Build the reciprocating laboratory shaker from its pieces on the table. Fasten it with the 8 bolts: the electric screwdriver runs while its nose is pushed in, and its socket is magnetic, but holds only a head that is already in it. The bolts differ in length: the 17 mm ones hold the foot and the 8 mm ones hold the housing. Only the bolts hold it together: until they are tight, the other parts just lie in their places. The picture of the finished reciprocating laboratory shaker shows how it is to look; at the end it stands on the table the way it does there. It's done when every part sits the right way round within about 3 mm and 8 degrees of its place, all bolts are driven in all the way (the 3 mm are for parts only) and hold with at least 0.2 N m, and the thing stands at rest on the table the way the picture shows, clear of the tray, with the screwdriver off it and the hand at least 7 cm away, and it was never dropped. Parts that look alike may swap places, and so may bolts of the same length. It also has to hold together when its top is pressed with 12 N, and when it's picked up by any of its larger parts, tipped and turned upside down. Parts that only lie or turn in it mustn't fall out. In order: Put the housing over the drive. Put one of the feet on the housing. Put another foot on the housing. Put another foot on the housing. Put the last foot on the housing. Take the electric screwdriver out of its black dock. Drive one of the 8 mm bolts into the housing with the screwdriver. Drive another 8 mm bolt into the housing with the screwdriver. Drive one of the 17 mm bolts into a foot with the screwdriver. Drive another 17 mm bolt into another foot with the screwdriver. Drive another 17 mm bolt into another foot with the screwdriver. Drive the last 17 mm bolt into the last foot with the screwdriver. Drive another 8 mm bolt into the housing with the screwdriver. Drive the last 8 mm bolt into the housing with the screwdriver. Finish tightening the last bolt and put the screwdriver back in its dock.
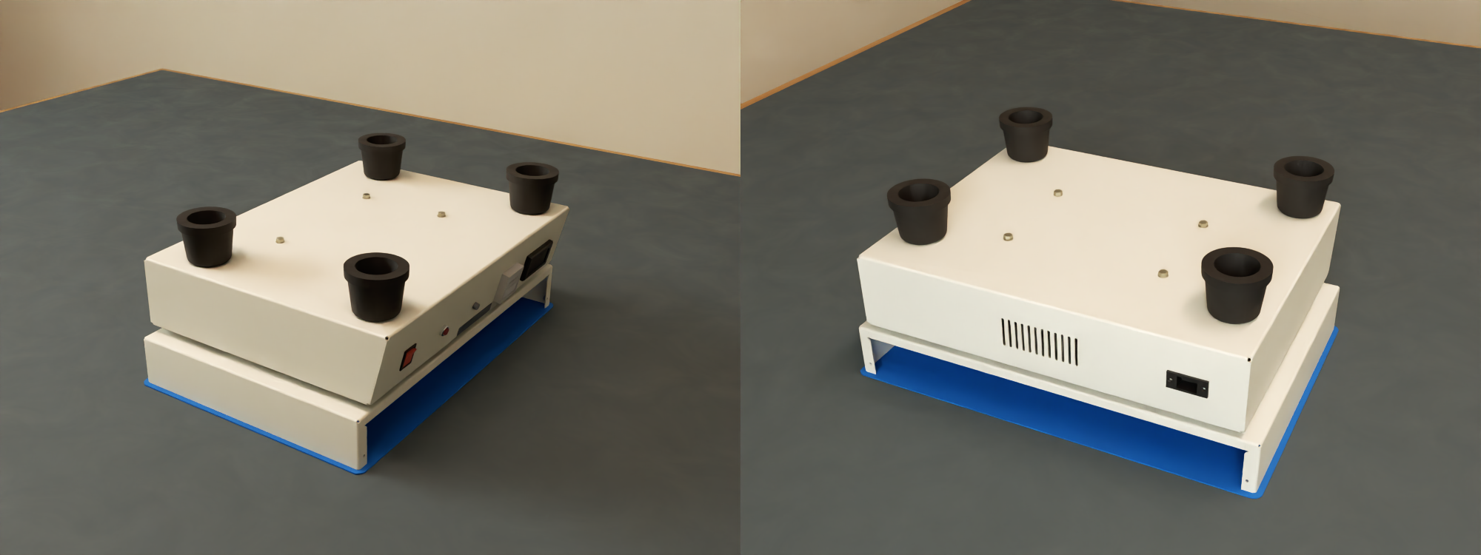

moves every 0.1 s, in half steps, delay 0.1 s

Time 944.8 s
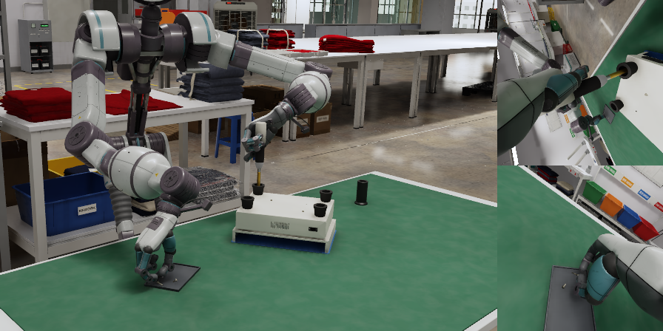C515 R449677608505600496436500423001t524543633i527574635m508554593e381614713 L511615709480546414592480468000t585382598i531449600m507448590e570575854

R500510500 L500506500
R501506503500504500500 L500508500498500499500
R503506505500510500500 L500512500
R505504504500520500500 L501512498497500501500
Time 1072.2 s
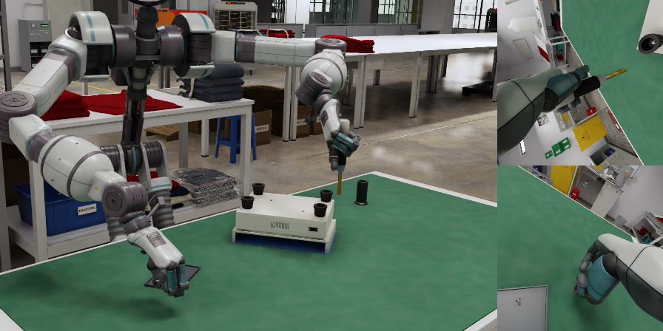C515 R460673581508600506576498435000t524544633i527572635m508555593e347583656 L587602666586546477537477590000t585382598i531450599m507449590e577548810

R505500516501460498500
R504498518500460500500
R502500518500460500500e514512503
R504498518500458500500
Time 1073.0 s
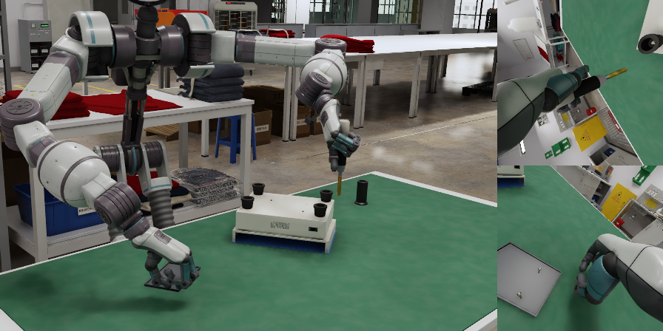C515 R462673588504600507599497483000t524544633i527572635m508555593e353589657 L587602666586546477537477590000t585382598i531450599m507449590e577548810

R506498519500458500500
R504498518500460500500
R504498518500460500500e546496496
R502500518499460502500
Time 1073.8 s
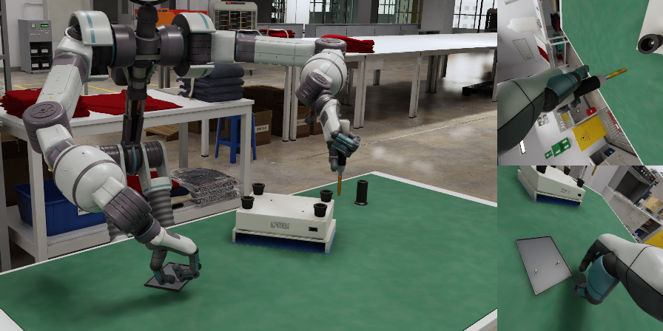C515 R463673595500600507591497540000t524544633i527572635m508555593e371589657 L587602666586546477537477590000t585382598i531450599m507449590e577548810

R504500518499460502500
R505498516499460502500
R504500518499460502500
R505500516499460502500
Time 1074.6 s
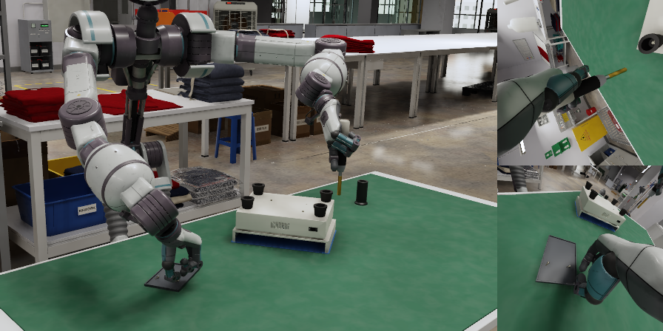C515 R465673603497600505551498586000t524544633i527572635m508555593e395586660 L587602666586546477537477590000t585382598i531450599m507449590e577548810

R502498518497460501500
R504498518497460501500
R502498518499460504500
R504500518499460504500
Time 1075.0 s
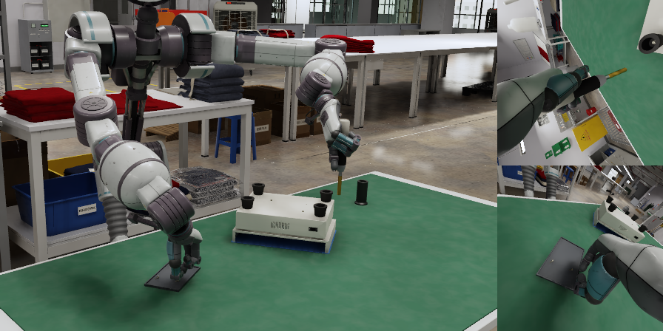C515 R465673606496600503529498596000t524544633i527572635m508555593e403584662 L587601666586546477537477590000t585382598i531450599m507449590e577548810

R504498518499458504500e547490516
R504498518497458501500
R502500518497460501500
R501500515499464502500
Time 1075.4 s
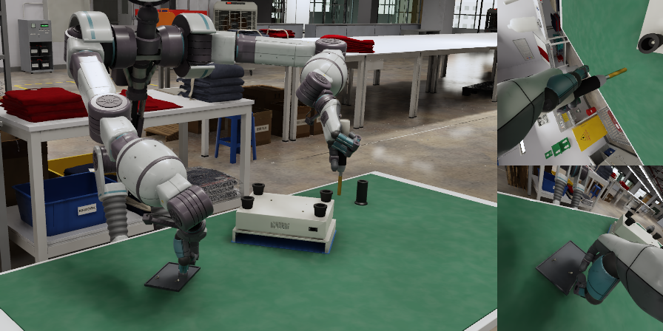C515 R466673610496600500497500600000t524544633i527572635m508555593e409583663 L587602666586546477537477590000t585382598i531450599m507449590e577548810

R502500513499470502500
R505498510499478502500
R500500506499486502500
hold
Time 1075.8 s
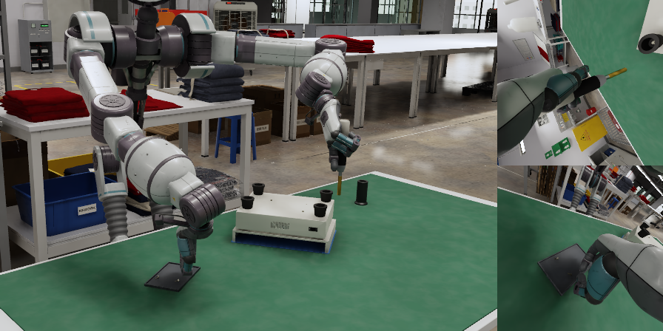C515 R467673612495600499483500599000t524544633i527572635m508555593e411583664 L587602666586546477537477590000t585382598i531450599m507449590e577548810

R497500501
hold
hold
hold
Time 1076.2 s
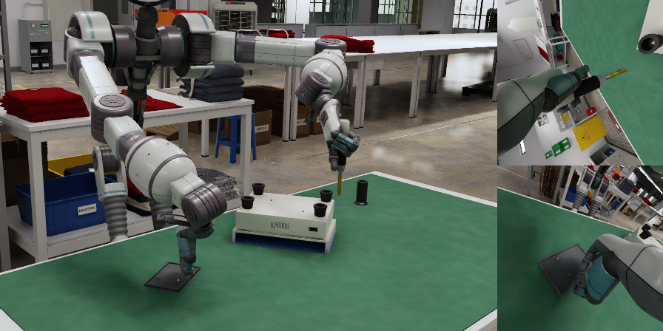C515 R467673612495600499483500598000t524544633i527572635m508555593e410583664 L587602666586546477537477590000t585382598i531450599m507449590e577548810

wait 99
R494504500
R488510498
R480516497500502500500
R475518498
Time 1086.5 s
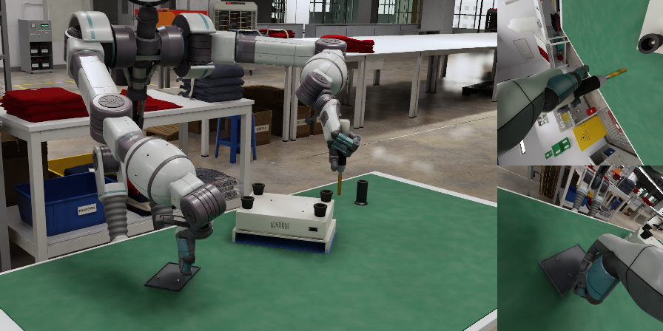C515 R465674611495600499483500598000t524544633i527572635m508555593e409584664 L587602666586546477537477590000t585382598i531450599m507449590e577548810

R478518497500502500500
R484518497
R494516500
R496516501
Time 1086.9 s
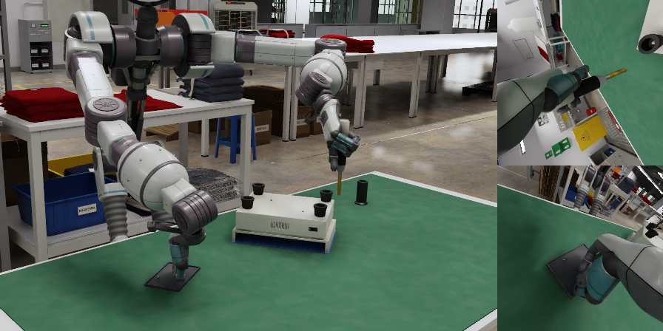C515 R461678611495600499484500599000t524544633i527572635m508555593e407586664 L587601666586546477537477590000t585382598i531450599m507449590e577548810

R498512499
R501510498
R501508498
R502506501
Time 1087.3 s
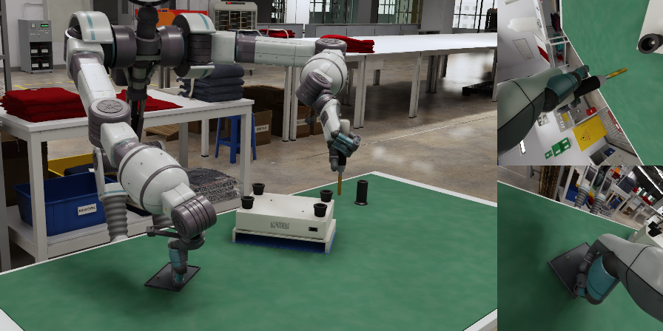C515 R461680611495600499484500599000t524544633i527572635m508555593e410587665 L587601666586546477537477590000t585382598i531450599m507449590e577548810

Ri500500501
R500506500t500500501
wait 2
Ri499501502
hold
R500506500
R500504500
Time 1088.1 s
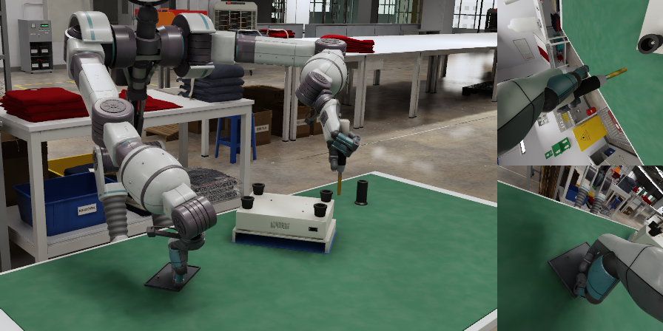C515 R461680611494600499484500599000t524545633i527572635m508555593e410587665 L587601667586546477537477590000t585382598i531450599m507449590e577548810

R500502500t500502500i500498501
Rt500505500i501496500
Ri501495500
Rt500504500i501495500
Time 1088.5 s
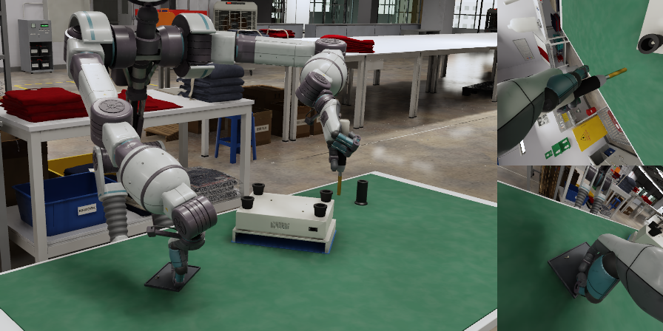C515 R461680611494600499484500599000t524549633i528568635m508555593e410587665 L587601666586546477537477590000t585382598i531450599m507449590e577549810

R500496500t500499500i499500500
Rt500502499i500499499m500500498
R500502500i500499499m500499496
hold
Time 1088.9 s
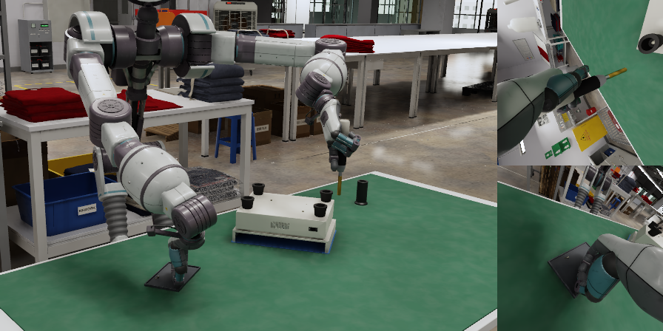C515 R461680610495600499484500599000t524550633i528567635m508554591e409587665 L587601666586546477537477590000t585382598i531450599m507449590e577548810

Rm500500496
R500498500i500499500m500500496
R500496500
R500490500m500500497
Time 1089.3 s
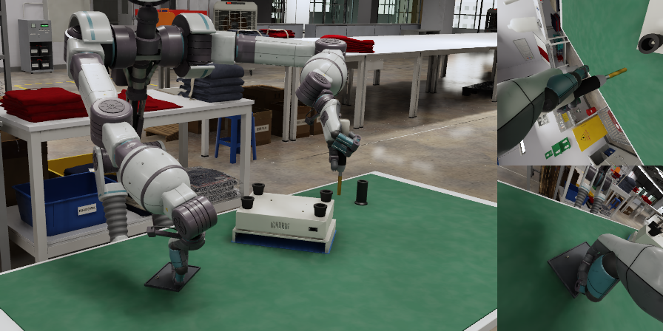C515 R461680611495600499484500599000t524550633i528565634m508554586e409587665 L587601666586546477537477590000t585382598i531450599m507449590e577548810

R504482501
R509476503
R518474504
R524474504
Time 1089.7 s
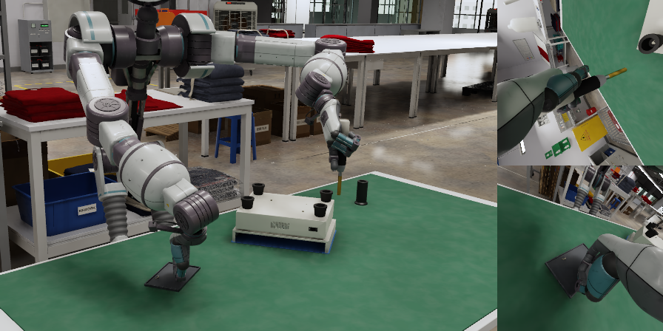C515 R464675611495600499484500599000t524550633i528565634m508554585e407585663 L587601666586546477537477590000t585382598i531450599m507449590e577548810

R523480506
hold
R504498501
hold
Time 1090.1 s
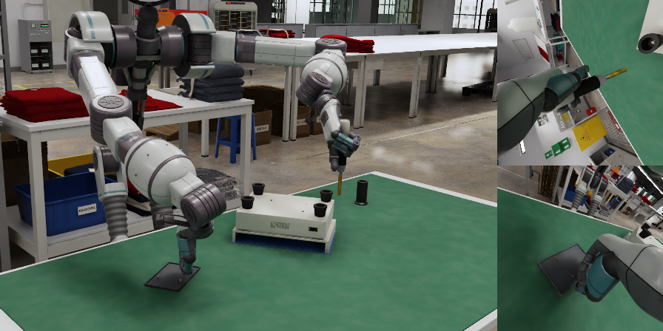C515 R466673612494600499484500599000t524550633i528565634m508554585e410584664 L587602666586546477537477590000t585382598i531450599m507449590e577548810

R500500500
hold
hold
hold
hold
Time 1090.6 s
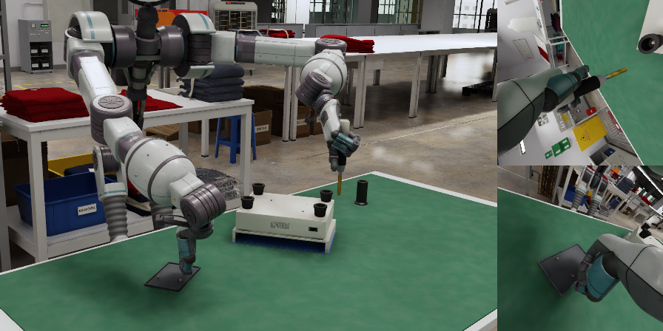C515 R466673612495600499484500599000t524550633i528565634m508554585e410584664 L587602666586546477537477590000t585382598i531450599m507449590e577548810

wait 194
R498502499500502500500t500500499i500501500m500500501
R494504498500504500500t500497500i500504501m500500503
R490510499500506500500t500495501i499506501e489500496
R486514497500508500500t500494501i499506501m500500503
R484514497500506500500m500500503
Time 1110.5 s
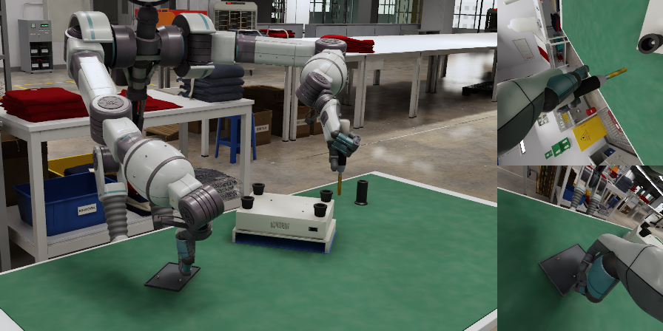C515 R465674611494600499487500599000t524547633i527570635m508554587e409584664 L587602666586546477537477590000t585382598i531450599m507449590e577548810

R488514498501506498500t500498500
R492514499m500500503
R496514501m500500503
R498512499
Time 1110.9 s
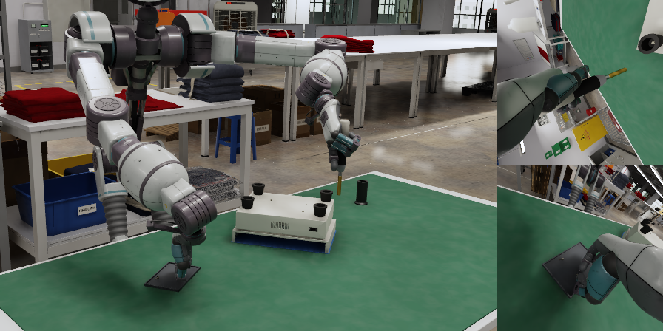C515 R463678611495600500490500600000t524544633i527573636m508554591e407586664 L587602666586546477537477590000t585382598i531450599m507449590e577548810

R498510499
R498508499
R500508500m500500501
hold
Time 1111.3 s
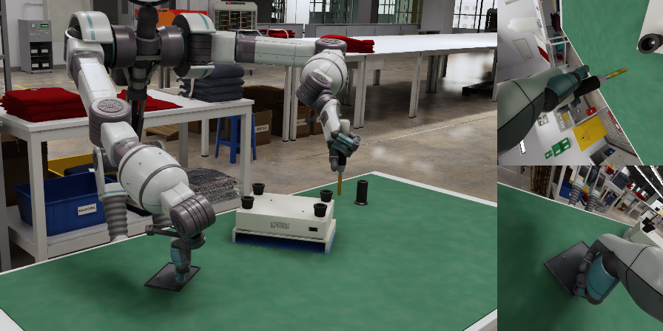C515 R463680611495600500490500600000t524544633i527573635m508554592e410587665 L587601666586546477537477590000t585382598i531450599m507449590e577548810

hold
hold
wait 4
R500502500
hold
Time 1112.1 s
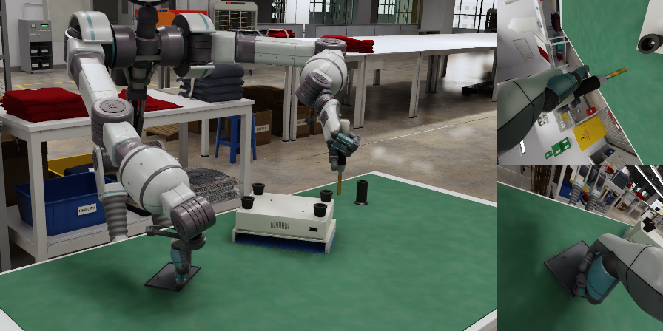C515 R463680611495600500490500600000t524544633i527572635m508554593e410587665 L587602666586546477537477590000t585382598i531450599m507449590e577548810

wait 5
Ri499501501
hold
Ri500500501
Rt500504500i500496501
Rt500505500
Ri501495500
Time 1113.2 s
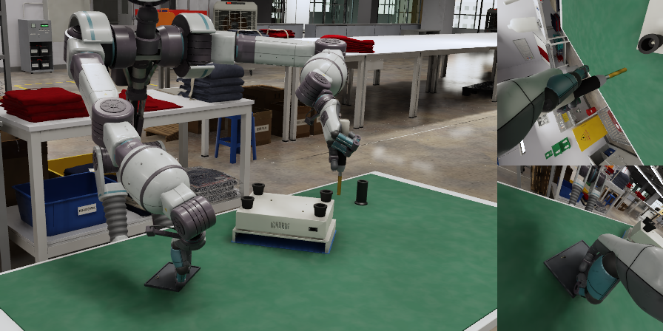C515 R463680611495600500490500600000t524547633i527569635m508554593e410587665 L587601666586546477537477590000t585382598i531450599m507449590e577548810

Rt500504500i501496500
Rt500499500i500499500
Rt500501499i500498499m500500498
Rt500502499m500500496
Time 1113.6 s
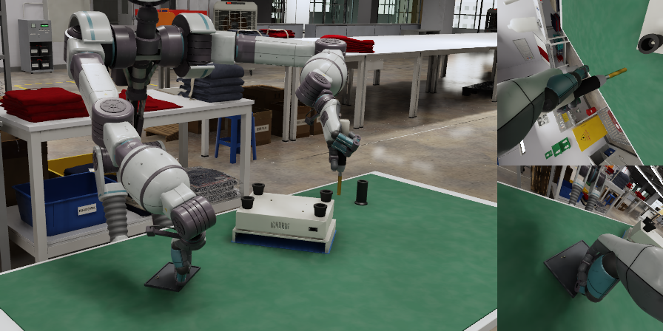C515 R463680611495600500490500600000t524549633i528566635m508554592e410587665 L587602666586546477537477590000t585382598i531450599m507449590e577548810

hold
Rm500500496
Rt500501500m500500496
R500498500
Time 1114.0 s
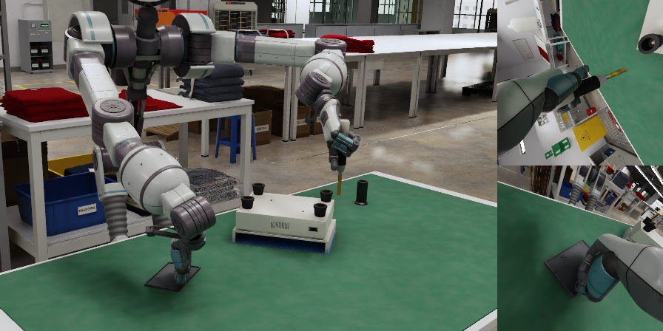C515 R463680611495600500490500600000t524550633i528566635m509554587e410587665 L587601666586546477537477590000t585382598i531450599m507449590e577548810

R500494500m500500497
R500488500
R500484500
R504480501
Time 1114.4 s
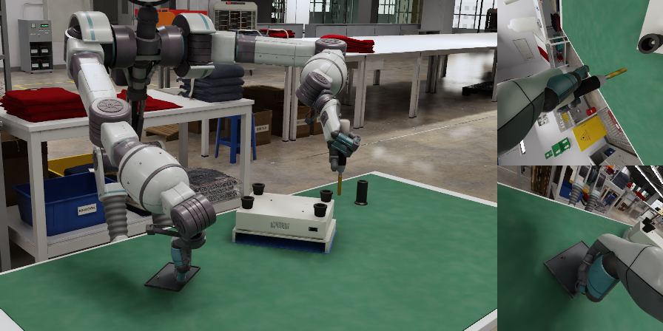C515 R463678611495600500490500600000t524550633i528566635m509554585e408586664 L587601666586546477537477590000t585382598i531450599m507449590e577548810

R512476502
R520476503
R527478503
R520486503
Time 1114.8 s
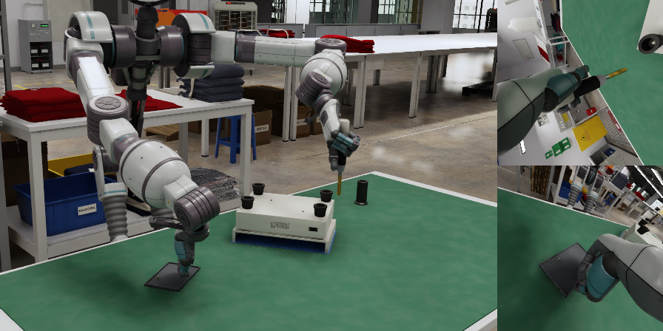C515 R466673611495600500490500600000t524550633i528566635m509554585e409584664 L587601666586546477537477590000t585382598i531450599m507449590e577548810

R510492501
hold
hold
hold
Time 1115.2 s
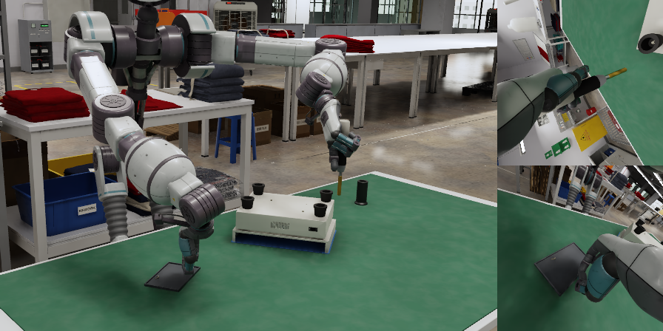C515 R468673611495600500490500600000t524550633i528566635m509554585e411583664 L587601666586546477537477590000t585382598i531450599m507448590e577548810

hold
hold
hold
hold
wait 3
